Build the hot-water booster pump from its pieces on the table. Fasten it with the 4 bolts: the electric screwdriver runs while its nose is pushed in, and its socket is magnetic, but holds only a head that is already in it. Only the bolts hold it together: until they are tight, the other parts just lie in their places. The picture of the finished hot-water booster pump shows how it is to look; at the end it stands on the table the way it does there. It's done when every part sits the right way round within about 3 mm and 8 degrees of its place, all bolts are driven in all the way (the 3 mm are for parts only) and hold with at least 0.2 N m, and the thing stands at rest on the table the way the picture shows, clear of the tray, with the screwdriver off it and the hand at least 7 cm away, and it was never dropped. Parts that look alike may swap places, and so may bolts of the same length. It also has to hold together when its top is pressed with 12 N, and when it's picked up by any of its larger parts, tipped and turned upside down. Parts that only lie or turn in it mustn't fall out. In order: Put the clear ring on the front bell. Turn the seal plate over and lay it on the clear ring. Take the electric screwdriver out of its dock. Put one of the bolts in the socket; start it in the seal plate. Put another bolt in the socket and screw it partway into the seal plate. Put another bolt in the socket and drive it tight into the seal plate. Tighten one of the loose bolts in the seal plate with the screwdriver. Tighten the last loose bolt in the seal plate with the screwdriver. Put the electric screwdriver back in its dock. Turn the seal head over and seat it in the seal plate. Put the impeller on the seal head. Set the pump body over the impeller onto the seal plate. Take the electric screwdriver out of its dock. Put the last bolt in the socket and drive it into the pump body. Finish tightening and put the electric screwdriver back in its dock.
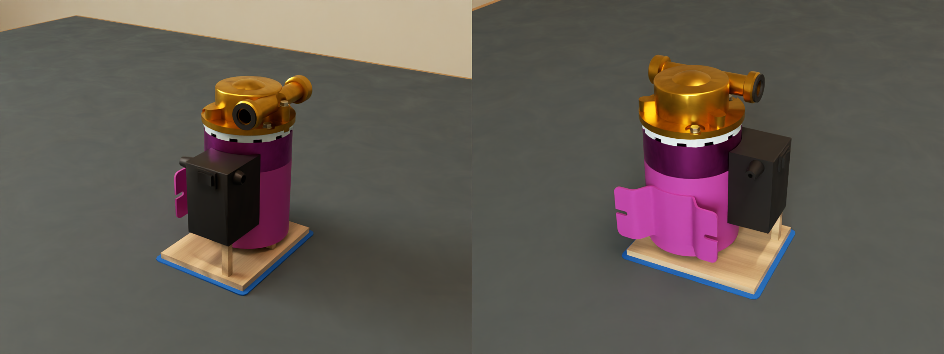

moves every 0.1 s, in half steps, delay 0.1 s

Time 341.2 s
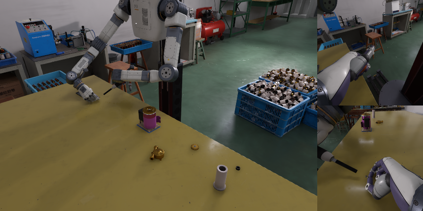C530 R392678580554579528546500411000t518540606i520553607m507545563r490543556l478542551e389605648 L442664607537585539548518414000t566405580i522452582m505454581r489459577l471455576e509618540

R499500498
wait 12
Rt501505497
L495502495
L484508486501502502500
L474510482
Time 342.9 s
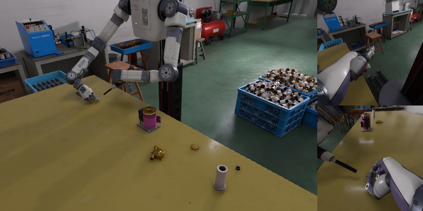C530 R392678579554579528546500411000t518540606i520553607m507545563r490543556l478542551e389605648 L441665606537585539548519414000t566405580i522452582m505454581r489459577l471455576e508618540

L475510484
L485508490499502502500
L492504494
hold
hold
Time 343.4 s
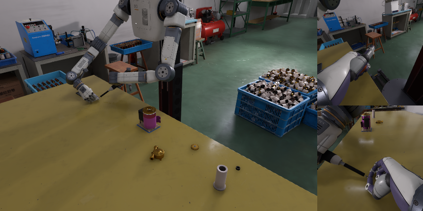C530 R392678579554579528546500411000t518540606i520553607m507545563r490543556l478542551e389605648 L437667603537585538546519413000t566405580i522452582m505454581r489459577l471455576e504618541

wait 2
L500500500
L498502499
L495504497
L493504498
L493502498
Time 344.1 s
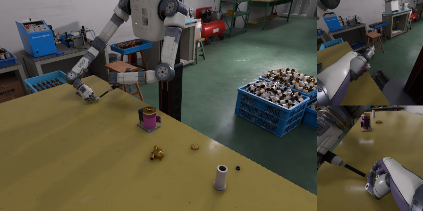C530 R392678579554579528546500411000t518540606i520553607m507545563r490543556l478542551e389605648 L437668603537585538546519413000t566405580i522452582m505454581r489459577l471455576e504618541

L495502497
R502498499
L497500497
Rt502505497
L497500497
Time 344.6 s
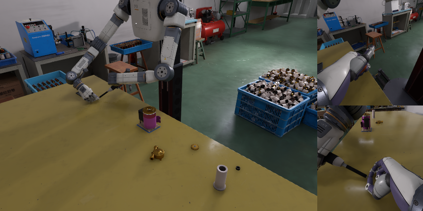C530 R392678579554579528546500411000t518540606i520553607m507545563r490543556l478542551e389605648 L436668602536585538546519413000t566405580i522452582m505454581r489460577l471455576e503618541

L498500499
L496500499
hold
L498500499
L497500497
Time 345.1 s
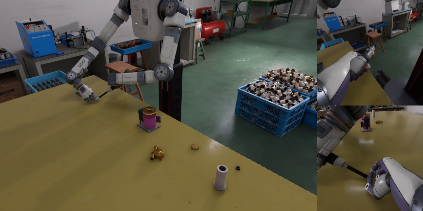C530 R392678579554579528546500411000t518540606i520553607m507545563r490543556l478542551e389605648 L435669602536585538546519413000t566405580i522452582m505454581r489460577l471455576e503618541

L496500495
hold
L499500496
L498502499
L496500499
hold
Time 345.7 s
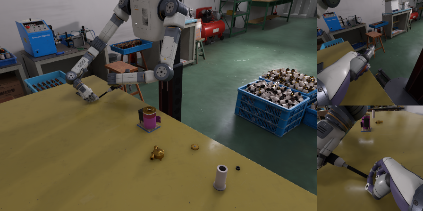C530 R392678579554579528546500411000t518540606i520553607m507545563r490543556l478542551e389604648 L435669602536585538546519413000t566406580i522452582m505454581r489460577l471455576e503618541

L494498500
hold
L496502499
hold
L499500496
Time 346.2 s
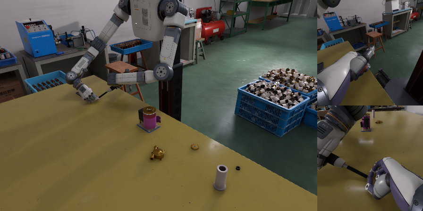C530 R392678579554579528546500411000t518540606i520553607m507545563r490543556l478542551e389604648 L434669602536585538546519413000t567406580i522452582m505454581r489460577l471455576e502618542

hold
Rt502505498
hold
hold
hold
Le504516536
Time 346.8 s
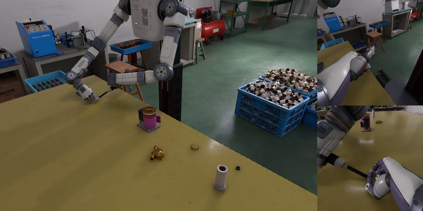C530 R392678579554579528546500411000t518540606i520553607m507545563r490543556l478542551e389604648 L435669602536585538546519413000t567406580i522452582m505454581r489460577l471455576e502618542

hold
hold
Lr500500496
L496498495
hold
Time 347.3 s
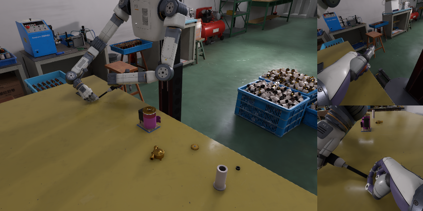C530 R392678579554579528546500411000t518540606i520553607m507545563r490543556l478542551e389604648 L435669602536585538546519413000t567406580i522452582m505454581r489460577l471455576e504620546

L496500495
L497502497
L495502497
L494500500
L494498500
hold
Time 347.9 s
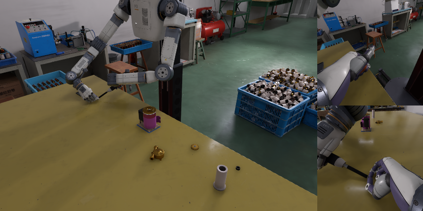C530 R392678579554579528546500411000t518540606i520553607m507545563r490543556l478542551e389604648 L434669602536585538546519413000t567406580i522452582m505454581r489460577l471455576e503620546

L498500499
L498502499
L497502497
L496500495
hold
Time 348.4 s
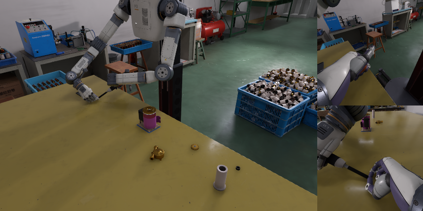C530 R392678579554579528546500411000t518540606i520553607m507545563r490543556l478542551e389604648 L434669602536585538546519413000t567406580i522452582m505454581r489460577l471455576e503620546

hold
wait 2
Le497504511
hold
hold
Rt503505498
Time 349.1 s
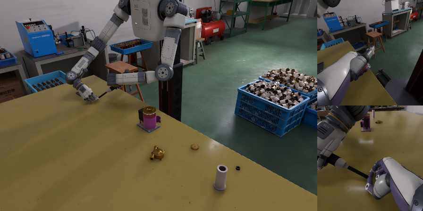C530 R392678579554579528546500411000t518540606i520553607m507545563r490543556l478542551e389604648 L434669602536585538546519413000t567406580i522452582m505454581r489460577l471455576e503620548

L500498500
L505494503
L509492504
L510492506
L510492508
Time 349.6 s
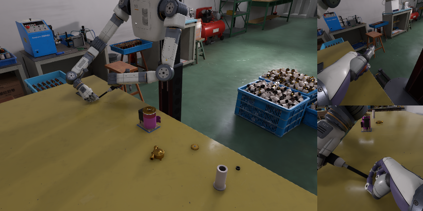C530 R393678579554579528546500411000t520540606i520553607m507545563r490543556l478542551e389605648 L436668602536585538546519413000t567406580i522452582m505454581r489460577l471455576e505620547

Rt500505497 L510494508
L510496506
Rt499505497 L505496503
hold
hold
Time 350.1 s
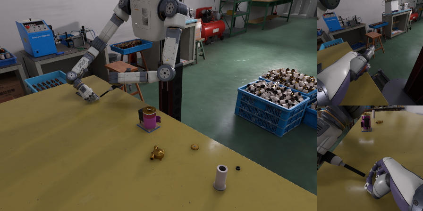C530 R393678579554579528546500411000t520540606i520553607m507545563r490543556l478542551e389605648 L437667603537585538546519413000t567406580i522452582m505454581r489460577l471455576e506621547

hold
R500502500t500503498i500496498
Rt500501500i500499500
R500500500t500498500i500502500
Rt500496500i500504500
Rt500493501i500508500m500500501r500500501l500500501
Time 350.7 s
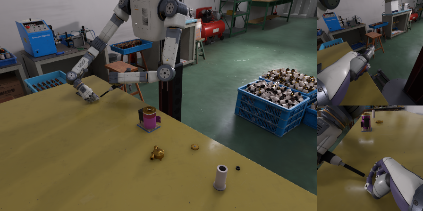C530 R392678579554579528546500411000t520539606i520554607m507545563r490543556l478542551e389605648 L437667604537585538546519413000t567406580i522452582m505454581r489460577l471455576e506621547

Rt499495500i499507500m500499505r500499502l501498503
Rt498497500m500500506r500498506l501497504
Rm500500506r500499504l500499504
Rt498499500i499500500m500500505l500500503
Rt499499500m500499504r500500502l500500503
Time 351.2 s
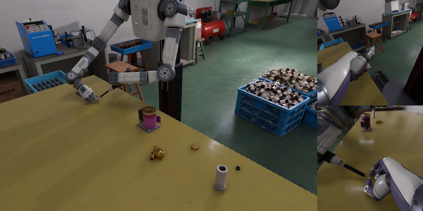C530 R392678579554579528546500411005t518534606i518561607m507545570r490541561l478540556e389605648 L437667604537585538546519413000t567406580i522452582m505454581r489460577l471455576e506621547

Rm500499504 L502496501
Rm500500502r500500502 L507492504
Rm500500501r500500502l501500502 L512490507
Rr500500502 L516488506
Rr500500502 L514488506
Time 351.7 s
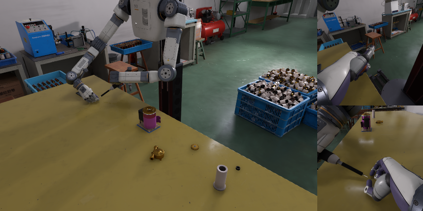C530 R392678579554579528546500411005t518533606i518561608m507544574r490541564l479539559e389605648 L439666604537585538546519413000t567406580i522452582m505454581r489460577l471455576e508621547

hold
Rr500499501 L502496501
hold
hold
hold
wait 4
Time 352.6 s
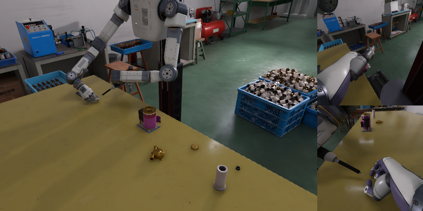C530 R392678579554579528546500411005t518533606i518561608m507544574r490540566l479539560e389605648 L440665605537585538546519413000t567406580i522452582m505454581r489460577l471455576e510621547

hold
hold
hold
hold
hold
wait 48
